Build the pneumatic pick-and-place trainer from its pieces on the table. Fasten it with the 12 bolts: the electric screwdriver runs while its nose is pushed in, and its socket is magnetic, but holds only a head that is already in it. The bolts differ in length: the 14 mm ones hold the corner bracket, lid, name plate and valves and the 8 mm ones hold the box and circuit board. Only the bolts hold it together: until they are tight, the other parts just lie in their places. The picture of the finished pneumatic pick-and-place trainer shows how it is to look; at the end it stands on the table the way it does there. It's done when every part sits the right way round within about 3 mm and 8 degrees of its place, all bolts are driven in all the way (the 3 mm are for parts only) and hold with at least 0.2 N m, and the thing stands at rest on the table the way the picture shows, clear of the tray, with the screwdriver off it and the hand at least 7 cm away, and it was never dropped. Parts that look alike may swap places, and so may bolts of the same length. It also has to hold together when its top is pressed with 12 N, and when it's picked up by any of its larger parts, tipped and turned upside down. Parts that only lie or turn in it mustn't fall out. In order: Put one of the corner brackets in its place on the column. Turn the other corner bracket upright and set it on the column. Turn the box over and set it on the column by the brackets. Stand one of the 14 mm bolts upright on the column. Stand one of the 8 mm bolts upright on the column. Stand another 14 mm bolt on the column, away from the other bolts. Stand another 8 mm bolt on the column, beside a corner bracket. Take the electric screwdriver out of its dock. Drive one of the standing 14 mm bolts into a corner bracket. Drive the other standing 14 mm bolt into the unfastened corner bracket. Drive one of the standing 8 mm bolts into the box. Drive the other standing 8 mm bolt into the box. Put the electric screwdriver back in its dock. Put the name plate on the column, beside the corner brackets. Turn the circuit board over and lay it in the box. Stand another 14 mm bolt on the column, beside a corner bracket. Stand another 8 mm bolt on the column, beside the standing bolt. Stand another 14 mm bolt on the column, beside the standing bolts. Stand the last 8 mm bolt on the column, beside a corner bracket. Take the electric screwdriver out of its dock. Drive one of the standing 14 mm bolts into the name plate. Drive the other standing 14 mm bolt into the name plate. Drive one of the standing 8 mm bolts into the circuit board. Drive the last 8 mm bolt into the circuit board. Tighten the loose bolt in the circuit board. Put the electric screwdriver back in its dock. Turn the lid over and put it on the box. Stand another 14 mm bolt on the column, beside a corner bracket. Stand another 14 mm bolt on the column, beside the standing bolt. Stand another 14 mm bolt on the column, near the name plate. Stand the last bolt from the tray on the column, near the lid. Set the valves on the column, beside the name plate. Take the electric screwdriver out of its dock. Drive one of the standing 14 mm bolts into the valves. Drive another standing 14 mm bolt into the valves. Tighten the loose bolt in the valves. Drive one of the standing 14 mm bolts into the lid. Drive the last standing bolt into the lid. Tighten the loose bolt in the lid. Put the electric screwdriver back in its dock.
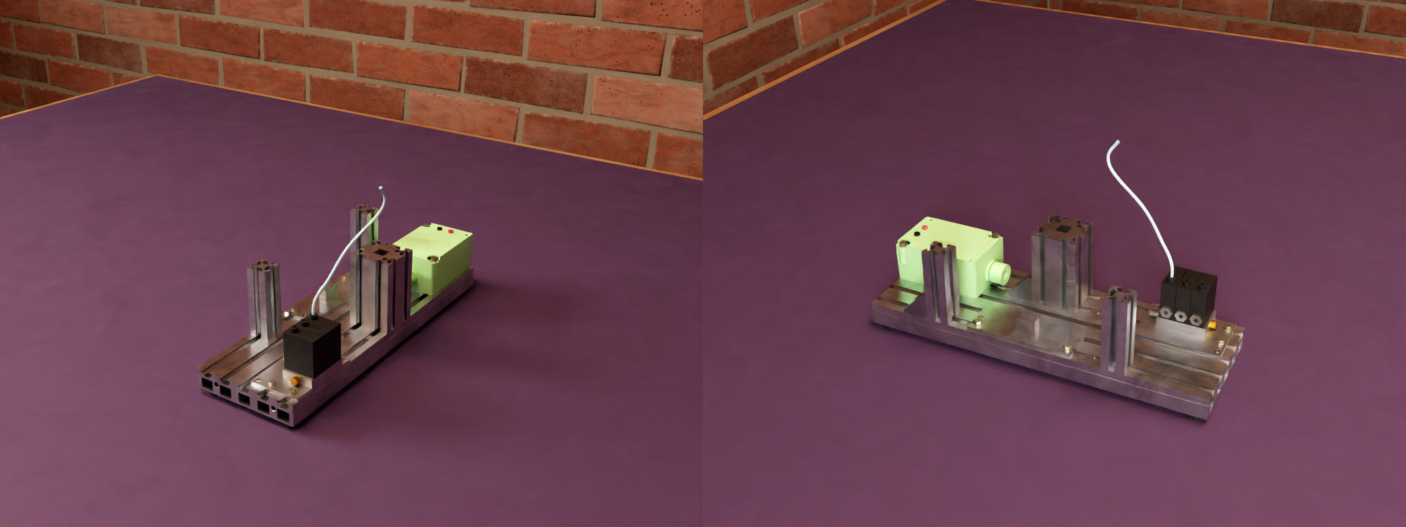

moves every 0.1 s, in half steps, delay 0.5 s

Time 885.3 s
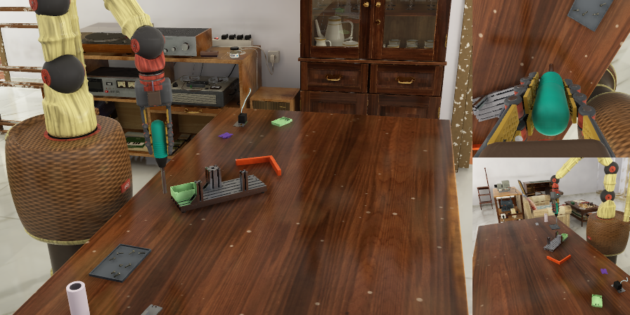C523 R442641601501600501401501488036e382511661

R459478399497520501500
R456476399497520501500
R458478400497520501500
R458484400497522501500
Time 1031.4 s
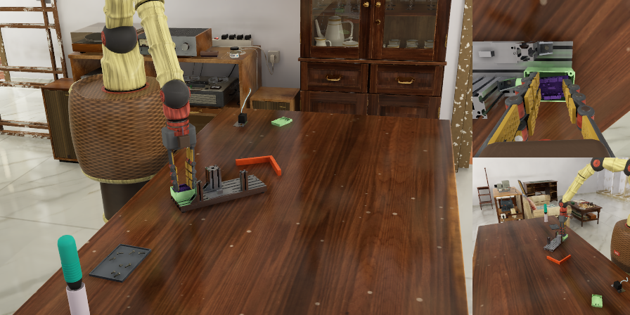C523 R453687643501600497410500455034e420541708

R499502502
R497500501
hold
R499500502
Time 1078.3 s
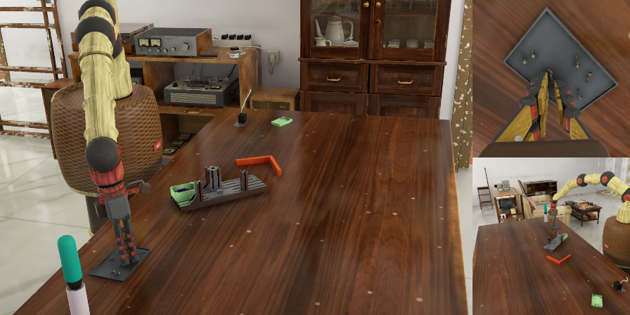C523 R423697559509600498453506588010e398575650

R498496503
hold
hold
hold
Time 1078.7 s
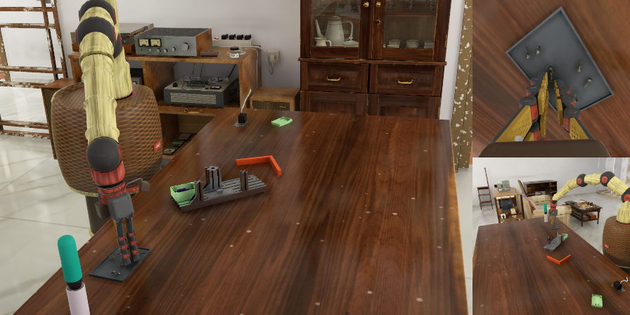C523 R423697559508600499439506579010e398575650

hold
hold
hold
hold
hold
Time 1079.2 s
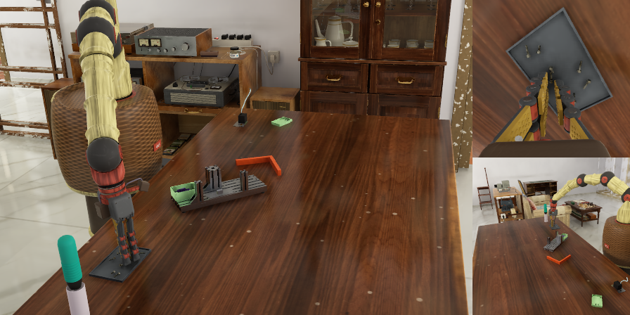C523 R423698559508600499439506579010e398575650

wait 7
R499496502500506500500
R498496499504522501500
R498496499507530500500
R498498499504522501500
hold
hold
R499494504
hold
hold
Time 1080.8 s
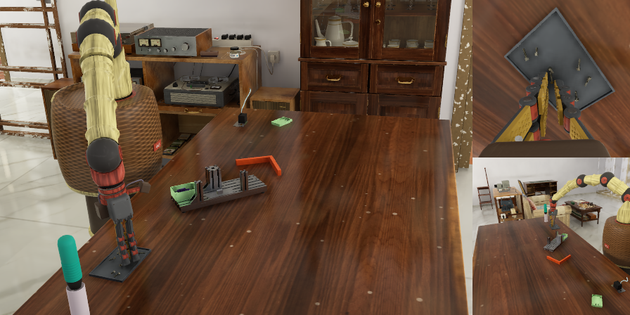C523 R423698558507600501452503588010e398577649

hold
hold
hold
hold
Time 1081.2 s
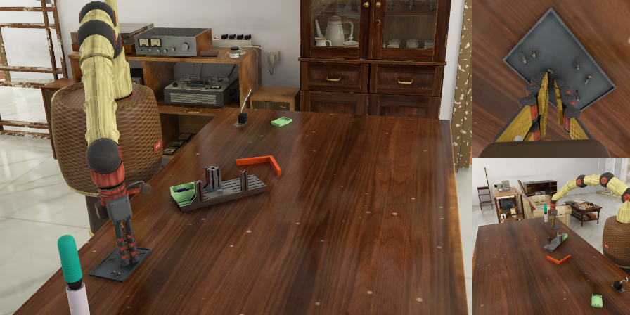C523 R423698559507600501452503588010e398577649

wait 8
R498496503498496499500
R498496506496482499500
R500496507494470498500
R502494508496476499500
hold
R498498503500498500500
R499496502
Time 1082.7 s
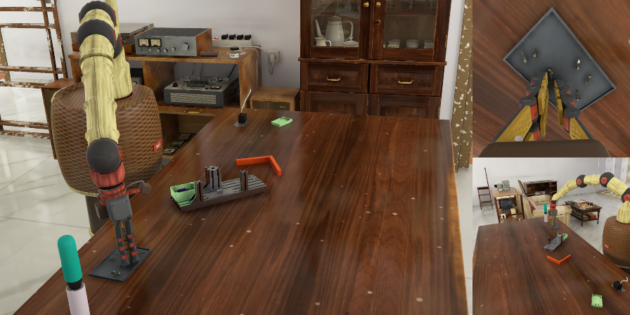C523 R423698559507600500448504585010e398576650

hold
hold
hold
hold
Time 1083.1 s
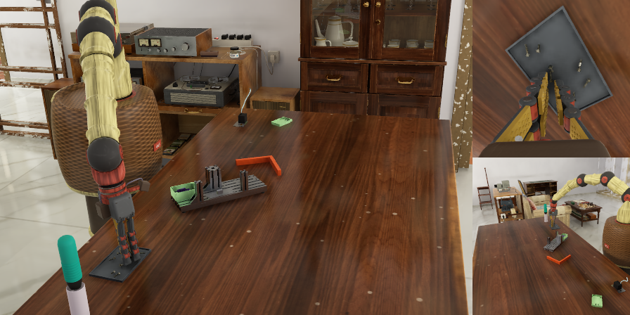C523 R423698559508600499439506579010e398575650

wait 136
R499498502
R499500502
R499502502
R499500502
R499500502
R498500503
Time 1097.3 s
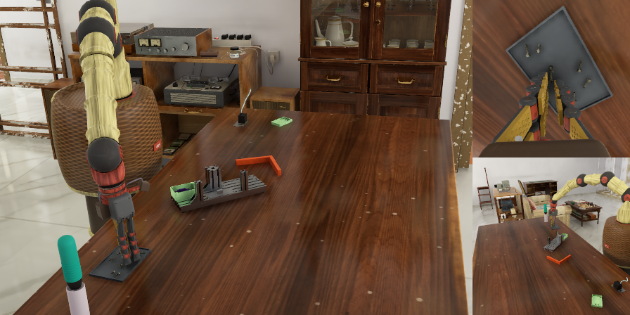C523 R423698559508600499439506579010e398575650

R498502503
R498496503
hold
hold
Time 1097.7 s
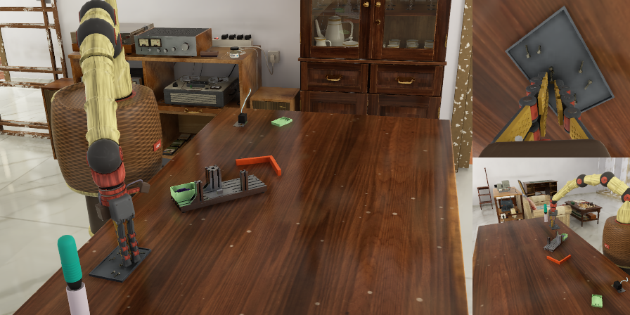C523 R424699559508600499439506579010e398576650

hold
hold
hold
hold
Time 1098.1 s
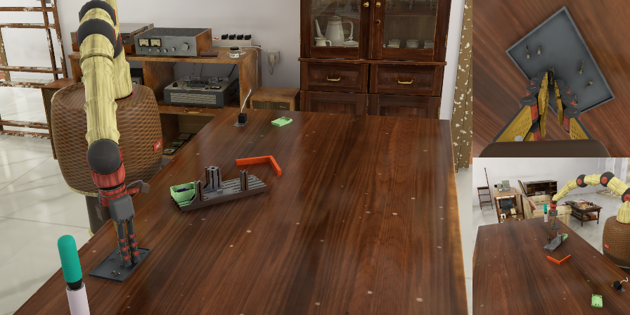C523 R423699559508600499439506579010e398576650

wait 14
R499498504500500500497
hold
hold
hold
hold
hold
R498498503500500500497
hold
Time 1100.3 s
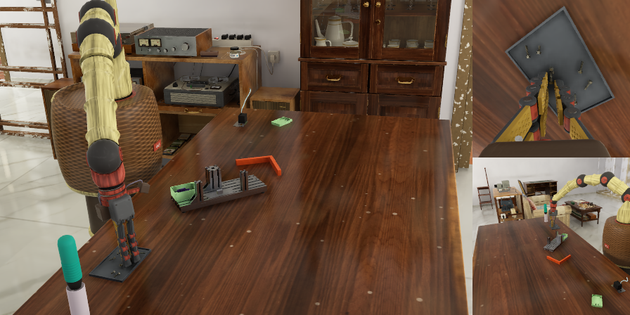C523 R423699559508600499439506579007e398576650

hold
hold
hold
hold
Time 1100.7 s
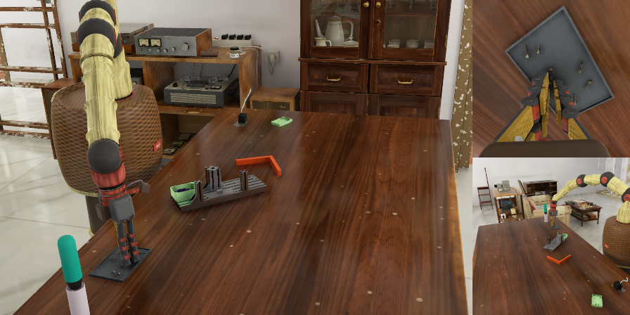C523 R423699559508600499439506579007e398576650

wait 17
R498496503
R498480503
R499460504498498499500
R506446523494488506500
R512448551490474512500
R521456566485458519500
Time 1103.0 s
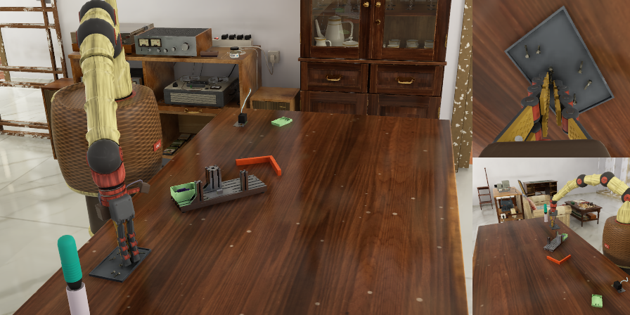C523 R423699559508600499439506579006e398576650

R521462566483446525500
R522470568486440529500
R521478569486438532500
R521480569490440534500
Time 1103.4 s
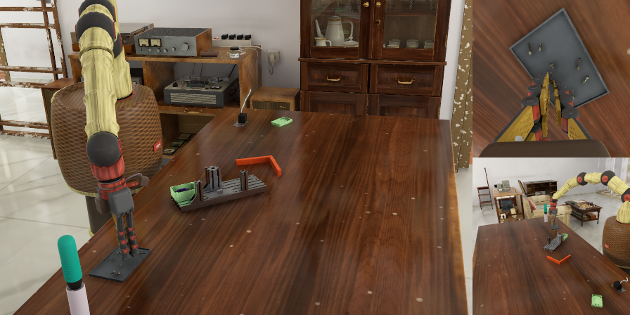C523 R425691564504600496432506573006e400565655

R522480568490440537500
R525480567493442539500
R525482571495442540500
R525480571498444542500
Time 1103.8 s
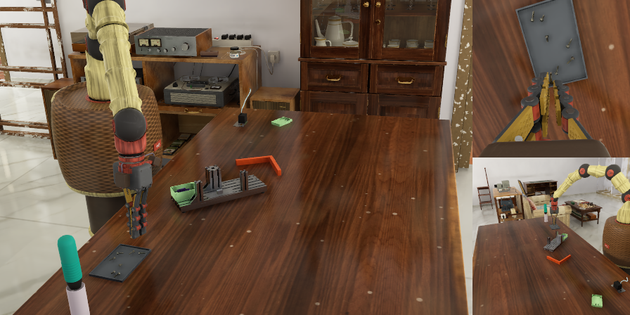C523 R430685578490598483408498540006e407550667

R524480573500446543500
R524480573502448547500
R521482574504450548500
R522482575507452550500
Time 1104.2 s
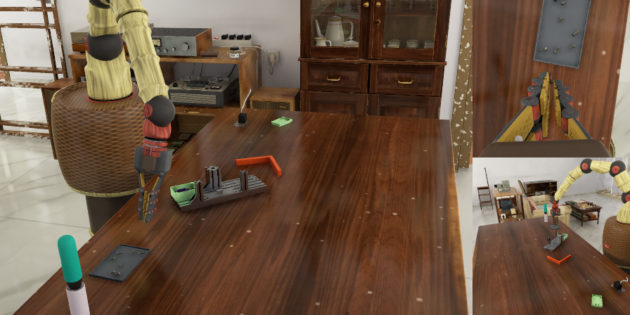C523 R435682593475592470404474500006e416544679

R522484575509454552500
R522484572511456553500
R520486571512458554500
R523486570516460556500
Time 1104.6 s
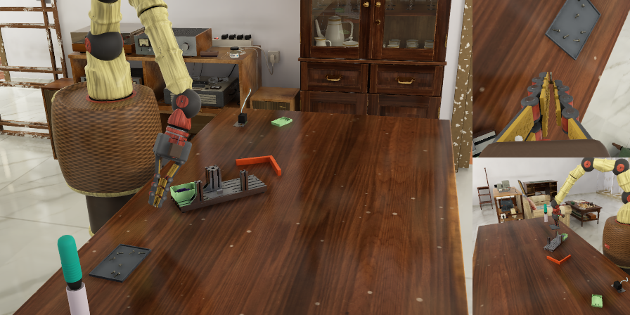C523 R440679608461582458424445465006e425541690

R525488571517464557500
R525490571518466560500
R523492570518468560500
R520492571521472559500
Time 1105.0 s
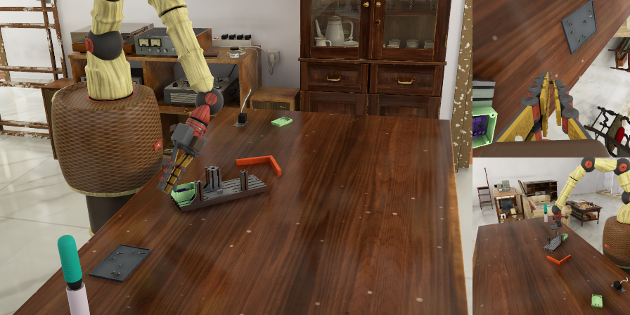C523 R444677621450570449458429444006e435543698

R523490570522474560500
R525488571523478563500
R525490574523480563500
R527490575525484564500
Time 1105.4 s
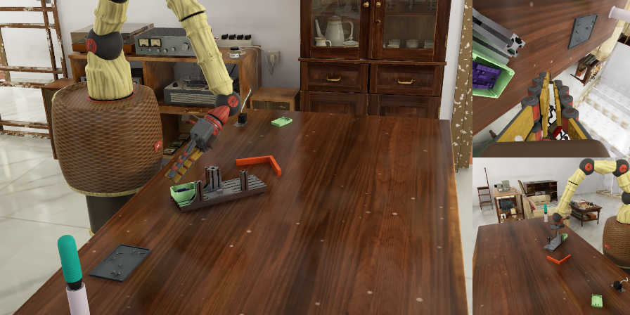C523 R449675637438551441511430429006e448548706

R525494574525488564500
R527496575524492559500
R527498575521494552500
R532500574514498533500
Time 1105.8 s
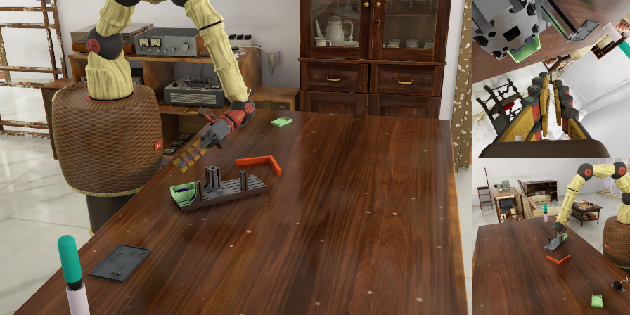C523 R454673652431532436549456425006e460556715

R536504569507500514500
R528508540
R517512507500502500500
R503510488
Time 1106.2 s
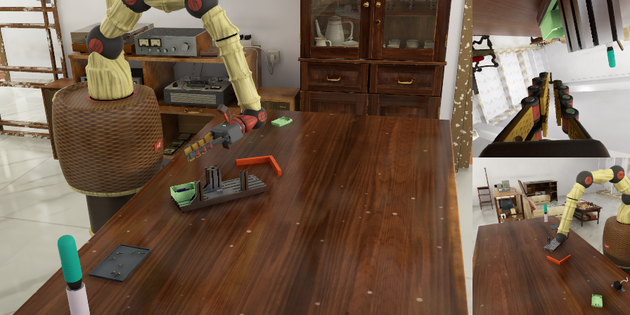C523 R459672665427515434565489425006e470567724

R499504490
hold
hold
hold
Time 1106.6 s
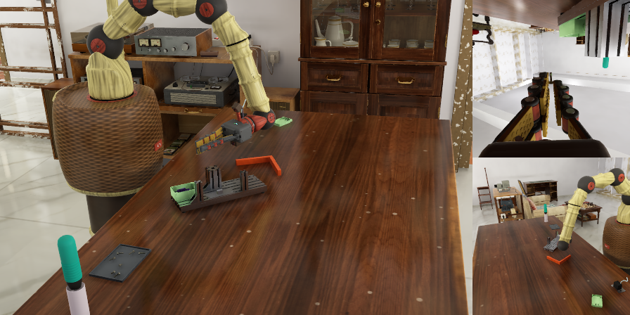C523 R466673676426510433567500426006e474572731

hold
hold
hold
hold
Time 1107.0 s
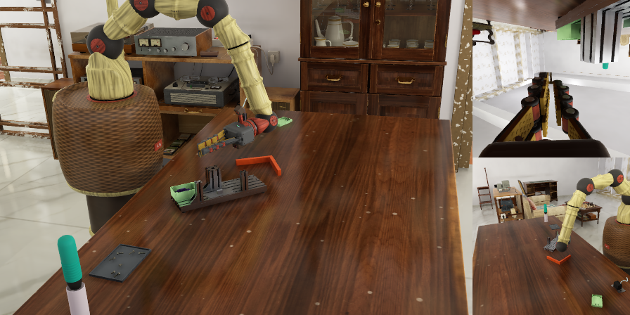C523 R466674675426510434566500425006e474573730

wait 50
R504498486
R512498467
R518498452502500501500
R520496448503498502500
R518502454
R515510467
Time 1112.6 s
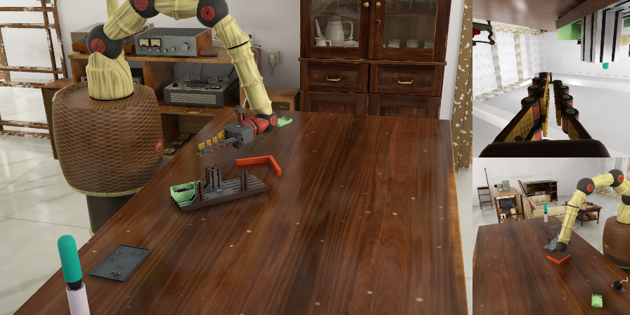C523 R467674674426510434567500425006e474573729

R509510479
hold
R498498499
hold
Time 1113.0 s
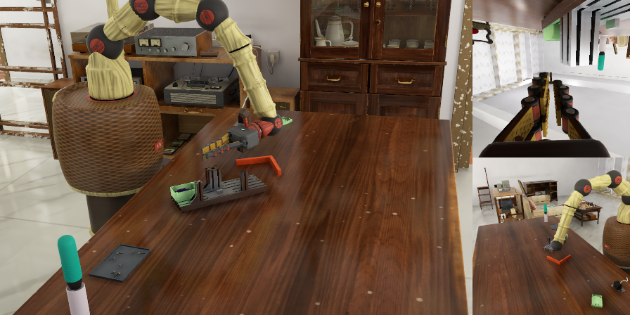C523 R471675665426510434567502425006e474576724

hold
hold
hold
hold
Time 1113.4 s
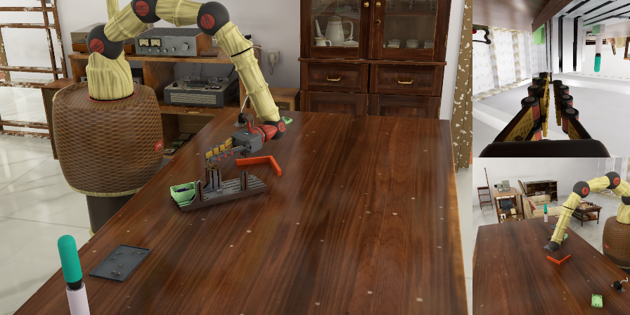C523 R472676662426510434567502426006e475578722

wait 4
R497498501
R497500501
R496502502
R494502501
R496502499
hold
R497502501
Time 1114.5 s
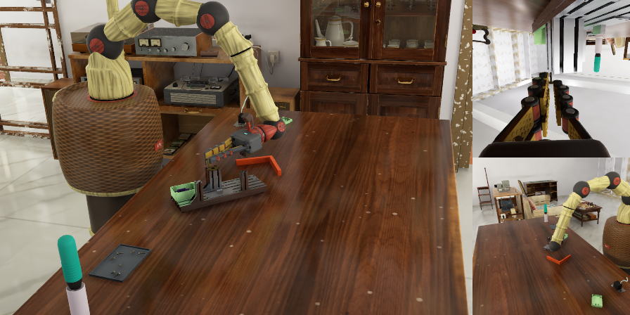C523 R472677662426510433567502426006e475578722

R497504501
R497508501
R498510499
R497508498
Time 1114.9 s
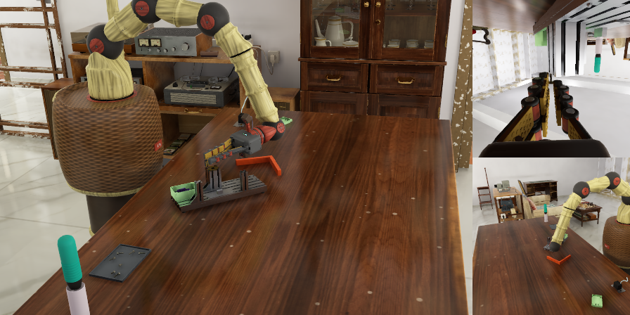C523 R472677662426510433567502426006e475579722

R497504498
R498502499
R498502499
R497498501
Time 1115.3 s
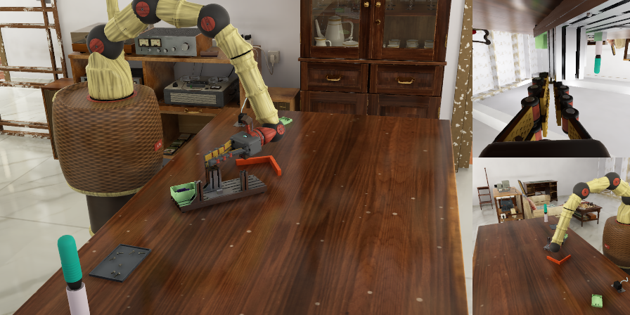C523 R472680662426510433567502426006e475581722

R498498499
hold
hold
hold
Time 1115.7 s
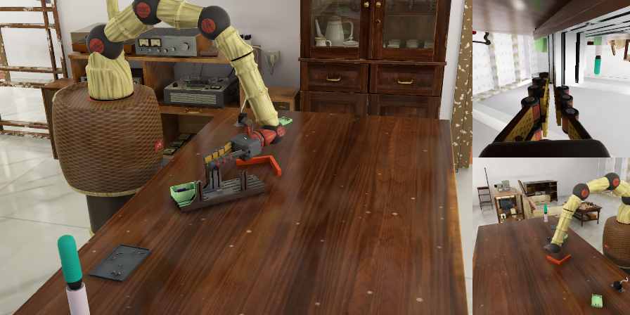C523 R472680662426510433567501426006e475582722

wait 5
R499496497
hold
hold
R501496498
R506496502
R509496501
hold
hold
hold
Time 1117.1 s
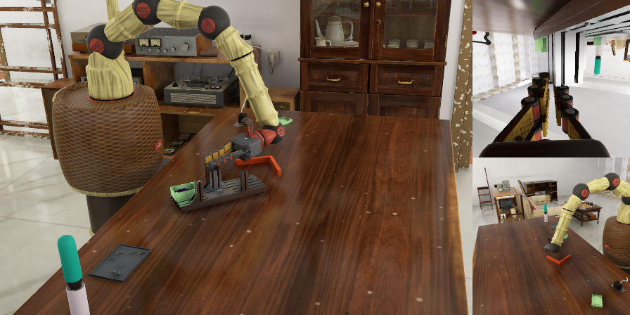C523 R472680662426510434567502426006e475581722

hold
hold
hold
hold
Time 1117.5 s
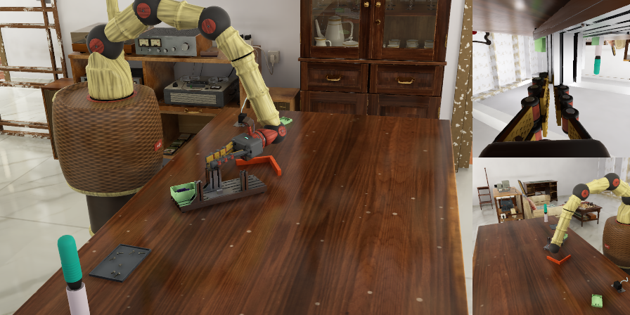C523 R473680663426510434567502426006e476582722

hold
hold
hold
R501496498501500498506
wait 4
R496496499
hold
hold
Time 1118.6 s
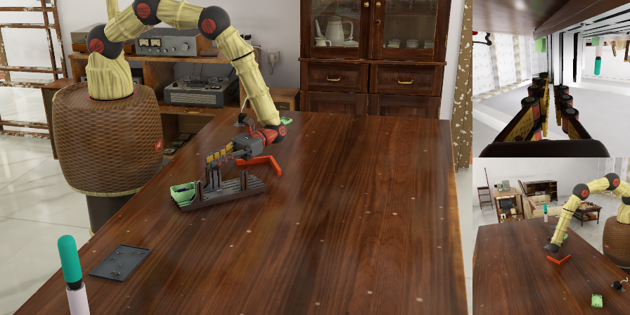C523 R473680662426511434567502425009e476582722

hold
hold
hold
hold
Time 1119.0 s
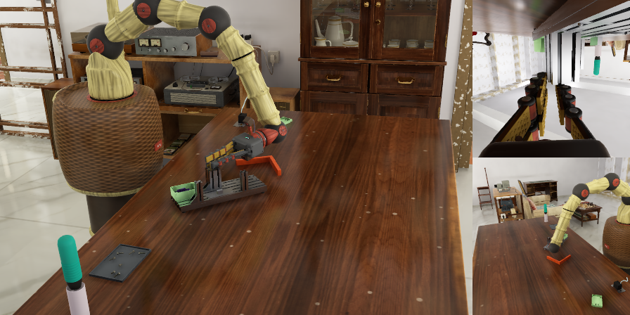C523 R473680662426511434567502426012e475581722

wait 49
R499496502
R501486506
R503474509
R495466497501498498500
R482464476505498496500
R464466445514498490500
R454472421522496481500
R448478408529494474500
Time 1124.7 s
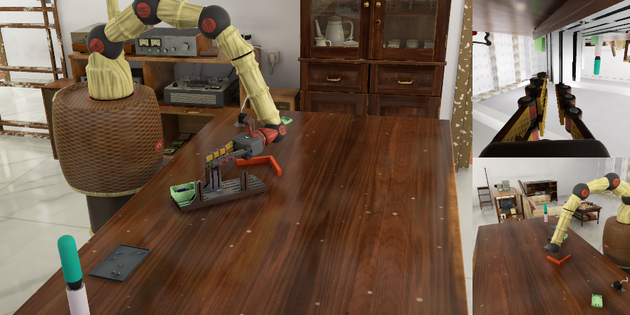C523 R474678663426511434567502426012e475579723

R446486407532494473500
R448490405532494473500
R447494403532494473503
R448494401533492472503
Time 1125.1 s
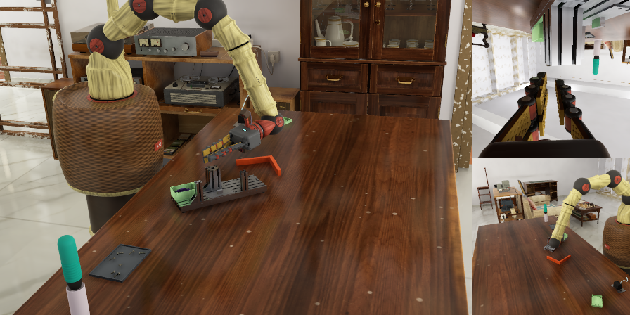C523 R469672656428518433568503427012e469566717

R445496401533492472503
R444500403533492472503
R445506406532492473495
R448508408532492473500
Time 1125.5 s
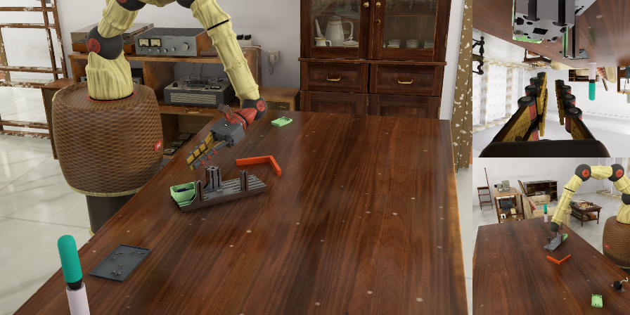C523 R459670637436545438572506431012e453548705

R450510409532492473500
R449508406532494473505
R448510405532494473500
R448514405530492472500
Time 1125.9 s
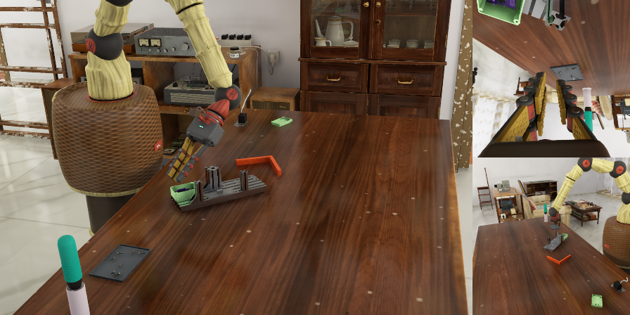C523 R446671614453573450577507437015e435537693

R448522405530492472500
R449526411530492472500
R451528415533492472500
R453532416530492472500
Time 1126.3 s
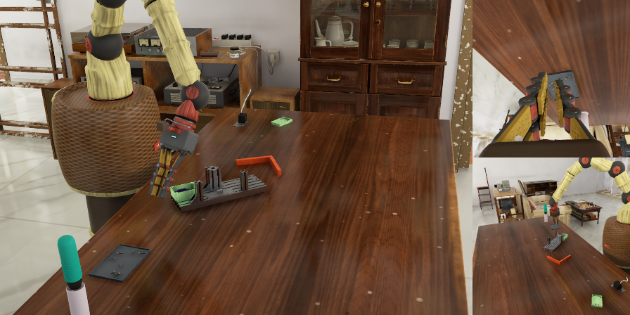C523 R436674594470590468581507442010e421536678

R453536419525492476500
R458542429517496485500
R466546439507498493500
R479546462
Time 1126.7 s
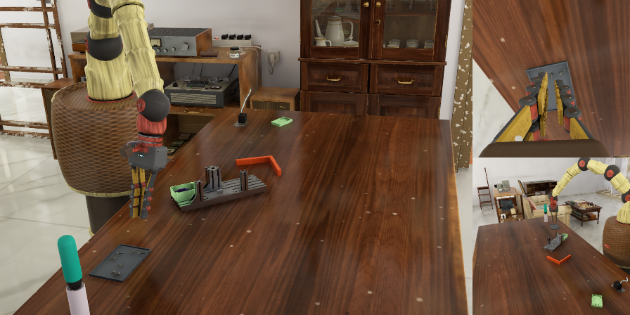C523 R427679577487598486584503446010e408546661

R492538487
R499526502
R501520506
R499512504
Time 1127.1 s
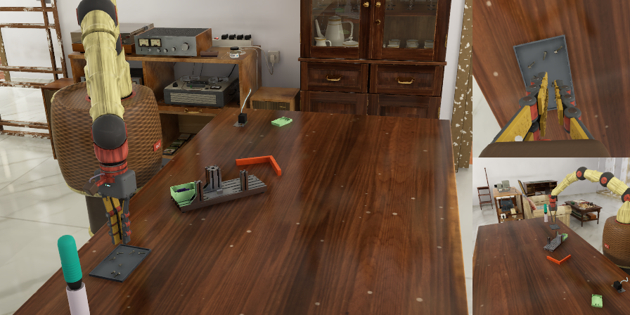C523 R418687560501600503586500449010e399569647

hold
hold
hold
hold
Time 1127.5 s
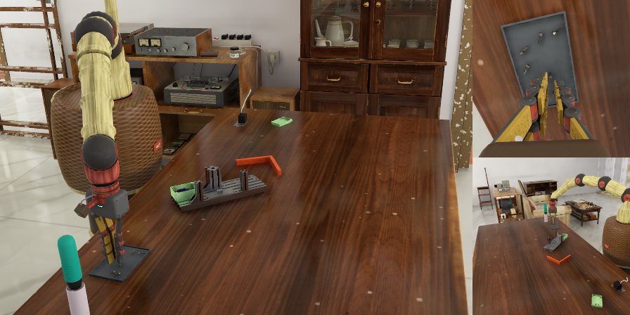C523 R416695556502600502586500450010e398576645

hold
hold
hold
hold
